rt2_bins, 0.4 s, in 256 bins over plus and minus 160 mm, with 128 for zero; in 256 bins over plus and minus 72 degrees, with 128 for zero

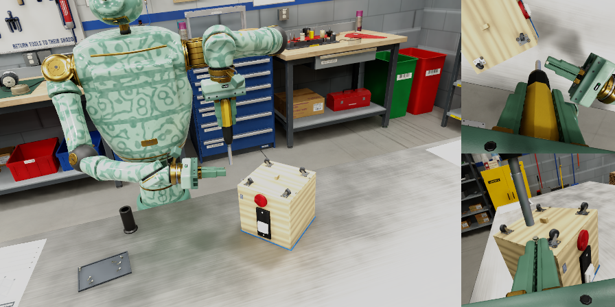R 462 204 220, 17 98 -10, 99 -17 0, 2. L 465 234 382, -1 0 -100, 0 -100 0, 28. Base. Camera 1318 51 730, -87 19 -46, 26 96 -9

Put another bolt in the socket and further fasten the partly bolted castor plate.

0 128 130 129 128 128 128 255 128 128 128 128 128 128 255 128 128 128
